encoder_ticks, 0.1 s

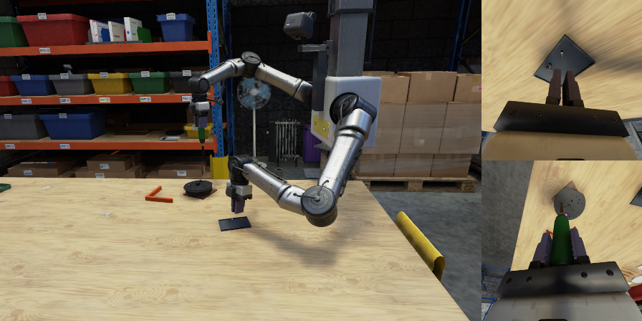R joints 120 16 -128 76 127 -73 15, 608 -109 320, 0 0 -100, -50 87 0, 30. L joints 34 39 -45 112 45 -105 85, 468 234 58, 10 7 -99, -59 81 0, 8. Torso joints 305. Base. Camera 512 1269 583, -6 -95 -31, -100 7 -3
3416,2231,594,2918,3489,1217,2219,30,2434,2490,1536,3321,2556,856,3010,8,305,0,0,2048

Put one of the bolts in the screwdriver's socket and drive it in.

3417,2231,595,2917,3490,1216,2218,0,2435,2488,1516,3309,2544,858,3146,9,305,0,0,2048
